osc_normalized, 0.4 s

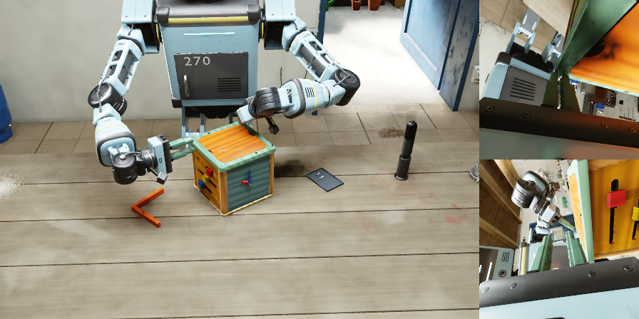R 512 -62 242, -52 85 1, -1 1 -100, 24. L 315 104 212, -64 -37 -67, 54 -84 -5, 6. Base. Camera 1756 80 1049, -82 1 -57, 2 100 -2

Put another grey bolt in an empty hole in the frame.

[0.000, 0.000, 0.000, 0.000, 0.000, 0.000, 0.57, 0.000, 0.000, 0.000, 0.000, 0.000, 0.000, 0.62, 0.000, 0.000, 0.000]
